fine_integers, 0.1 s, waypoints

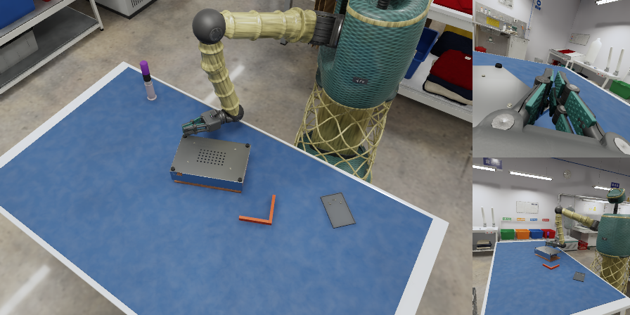R 531 -654 892, 71 -70 2, -70 -71 1, 6. Base. Camera 1462 -102 2132, -56 -20 -81, -32 95 -1
53146,-65450,89210,17450,-7062,17685,611,0,0,0

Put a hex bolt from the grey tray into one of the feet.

53146,-65450,89010,17549,-7033,17651,0,0,1,0
